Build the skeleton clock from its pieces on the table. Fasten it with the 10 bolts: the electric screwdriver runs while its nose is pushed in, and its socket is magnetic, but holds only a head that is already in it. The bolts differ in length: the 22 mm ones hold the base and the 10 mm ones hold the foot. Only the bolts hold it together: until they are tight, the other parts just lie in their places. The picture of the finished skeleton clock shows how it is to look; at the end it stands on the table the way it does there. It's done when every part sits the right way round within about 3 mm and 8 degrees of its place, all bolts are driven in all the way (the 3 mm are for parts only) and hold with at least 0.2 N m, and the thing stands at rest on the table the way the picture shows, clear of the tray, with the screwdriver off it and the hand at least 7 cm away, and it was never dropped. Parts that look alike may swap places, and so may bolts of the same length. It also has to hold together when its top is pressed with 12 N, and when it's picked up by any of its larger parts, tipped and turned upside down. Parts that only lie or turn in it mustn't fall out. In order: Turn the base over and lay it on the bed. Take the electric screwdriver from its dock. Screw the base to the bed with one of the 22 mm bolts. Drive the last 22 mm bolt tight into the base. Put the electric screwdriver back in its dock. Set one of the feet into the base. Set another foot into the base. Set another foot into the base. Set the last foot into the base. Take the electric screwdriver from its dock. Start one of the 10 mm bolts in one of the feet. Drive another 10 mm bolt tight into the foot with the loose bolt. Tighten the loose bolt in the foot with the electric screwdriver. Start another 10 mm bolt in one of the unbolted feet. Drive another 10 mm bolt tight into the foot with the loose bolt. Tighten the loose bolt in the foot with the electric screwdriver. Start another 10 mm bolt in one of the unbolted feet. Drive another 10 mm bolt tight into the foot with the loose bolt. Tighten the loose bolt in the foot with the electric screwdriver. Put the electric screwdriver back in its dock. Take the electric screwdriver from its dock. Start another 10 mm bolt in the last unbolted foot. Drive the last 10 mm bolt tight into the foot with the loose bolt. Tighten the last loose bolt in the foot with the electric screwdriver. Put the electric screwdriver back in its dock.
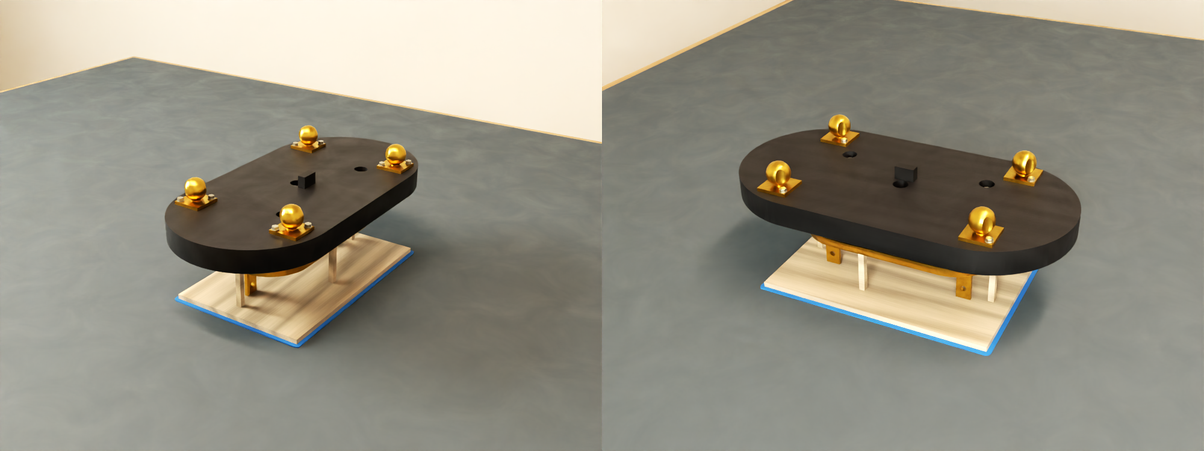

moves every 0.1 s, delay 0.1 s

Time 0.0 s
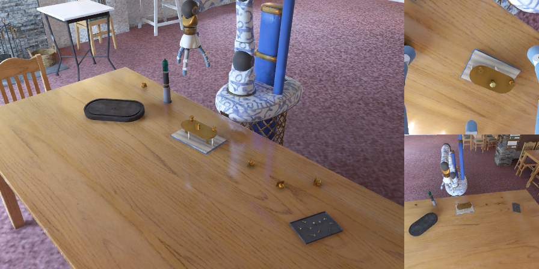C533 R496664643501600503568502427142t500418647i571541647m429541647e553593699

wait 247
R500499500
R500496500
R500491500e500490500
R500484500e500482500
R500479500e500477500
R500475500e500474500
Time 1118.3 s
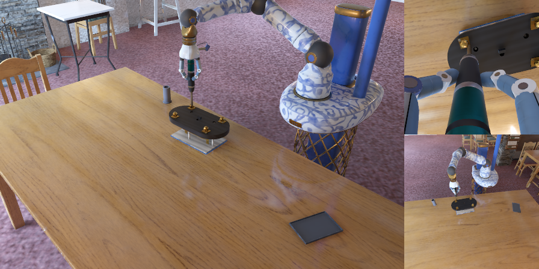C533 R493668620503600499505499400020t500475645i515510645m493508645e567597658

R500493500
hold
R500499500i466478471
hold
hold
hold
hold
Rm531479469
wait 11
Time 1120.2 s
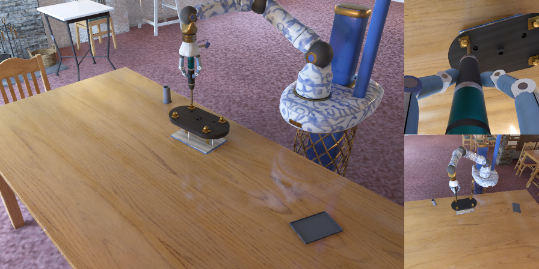C533 R493666620503600499505499400020t500475645i515510645m493508645e567596657

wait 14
R500498500
R500496501
R500496505
R500497511e502503505
R499503514
R499509513
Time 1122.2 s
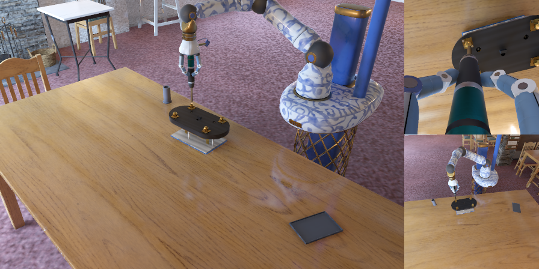C533 R493665623503600499505499400020t500475645i515510645m493508645e568597658

R500510509501500500500
R501508505
R501505502
hold
hold
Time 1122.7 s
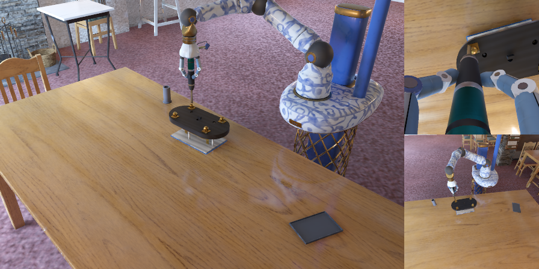C533 R492670627503600500505500400020t500475645i515510645m493508645e568599660

hold
R500499500
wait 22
R500499500
R499502499
R499504499
R500503500
R500502500
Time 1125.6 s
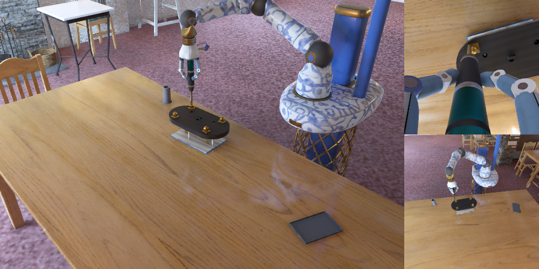C533 R492671627503600500505500400020t500475645i515510645m493508645e567599660

R500502500
R500502500
R501504500
R501505500
R500503500i467477471
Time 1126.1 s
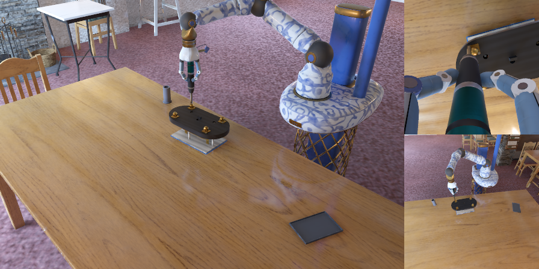C533 R492673627503600500505500400020t500475645i515510645m493508645e567600660

R500504500
R500505500
Ri466478470
R501505501i462480469m527478471
R502506501500501499500i459482468m523477473
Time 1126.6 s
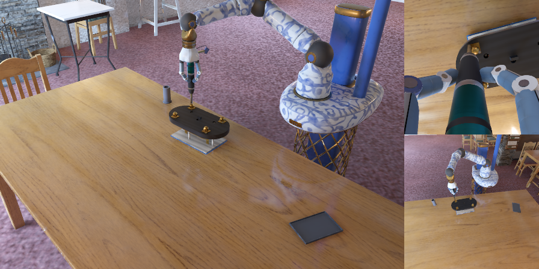C533 R492674627502600500506500400022t500475645i521507646m499510643e567600661

hold
R500506501m526477472
Ri464479469m527477471
R500507500
hold
R500508500i465479470m528478470
